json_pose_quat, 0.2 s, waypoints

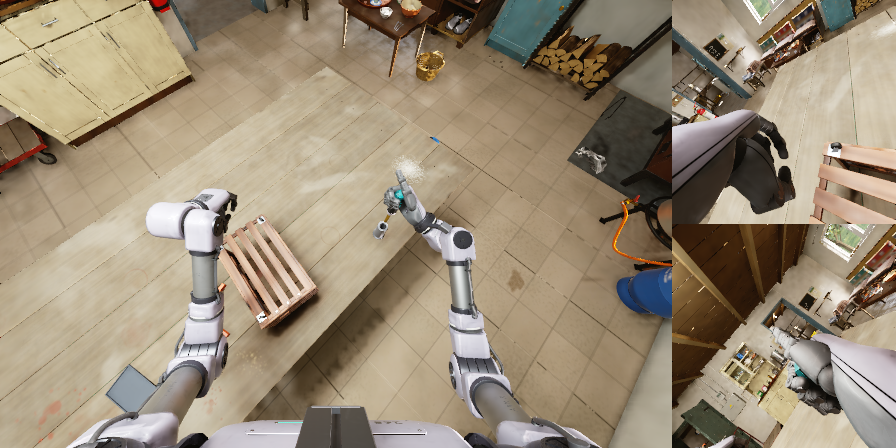R 507 -113 330, 3 99 12, 99 -5 12, 0, tips 67 94 80, 21 32 65, 5 30 60, -10 27 56, -27 38 69. L 493 323 239, 0 5 -100, -99 10 0, 1, tips 16 -35 109, 22 -59 110, 5 -44 74, -11 -40 66, -27 -37 60. Base. Head 0 69. Camera 216 0 869, 36 0 -93, 0 -100 0
{"right": {"position": [0.507, -0.113, 0.330], "rotation": [0.486, -0.448, -0.489, -0.569], "gripper": 0.000, "thumb": [0.067, 0.094, 0.080], "index": [0.021, 0.032, 0.065], "middle": [0.005, 0.030, 0.060], "ring": [-0.010, 0.027, 0.056], "little": [-0.027, 0.038, 0.069]}, "left": {"position": [0.493, 0.323, 0.239], "rotation": [0.016, -0.670, 0.742, 0.018], "gripper": 0.001, "thumb": [0.016, -0.035, 0.109], "index": [0.022, -0.059, 0.110], "middle": [0.005, -0.044, 0.074], "ring": [-0.011, -0.040, 0.066], "little": [-0.027, -0.037, 0.060]}, "base": [0.000, 0.000, 0.000], "head": [-0.001, 1.202]}

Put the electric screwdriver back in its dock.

{"right": {"position": [0.507, -0.114, 0.305], "rotation": [0.486, -0.451, -0.490, -0.567], "thumb": [0.064, 0.095, 0.080], "index": [0.021, 0.033, 0.063], "middle": [0.005, 0.033, 0.058], "ring": [-0.010, 0.030, 0.052], "little": [-0.027, 0.039, 0.066]}, "left": {"index": [0.022, -0.058, 0.110], "little": [-0.027, -0.037, 0.059]}}
